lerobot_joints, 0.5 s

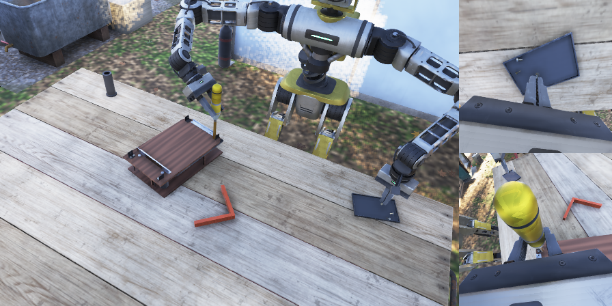R joints 82 75 -92 102 134 -56 -73, 434 -237 207, 14 76 -64, 98 -18 0, 33. L joints 68 73 -93 100 -101 68 12, 390 384 44, 0 0 -100, -32 -95 0, 2. Torso joints 409. Base. Camera 1273 182 921, -66 -28 -70, -44 90 6
{"right_j1.pos": 81.7, "right_j2.pos": 75.5, "right_j3.pos": -92.2, "right_j4.pos": 101.9, "right_j5.pos": 134.3, "right_j6.pos": -55.6, "right_j7.pos": -72.5, "right_grip.pos": 30, "left_j1.pos": 68.4, "left_j2.pos": 72.6, "left_j3.pos": -92.8, "left_j4.pos": 100.4, "left_j5.pos": -101.1, "left_j6.pos": 68.4, "left_j7.pos": 11.6, "left_grip.pos": 2, "t1.pos": 409.3, "forward.pos": 0.0, "left.pos": 0.0, "turn_left.pos": 0.0}

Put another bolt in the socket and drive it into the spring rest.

{"right_j1.pos": 81.8, "right_j2.pos": 75.0, "right_j3.pos": -91.8, "right_j4.pos": 101.2, "right_j5.pos": 134.9, "right_j6.pos": -57.1, "right_j7.pos": -73.2, "right_grip.pos": 22, "left_j1.pos": 68.4, "left_j2.pos": 72.7, "left_j3.pos": -92.8, "left_j4.pos": 100.5, "left_j5.pos": -101.1, "left_j6.pos": 68.3, "left_j7.pos": 11.5, "left_grip.pos": 0, "t1.pos": 409.5, "forward.pos": 0.0, "left.pos": 0.0, "turn_left.pos": 0.0}
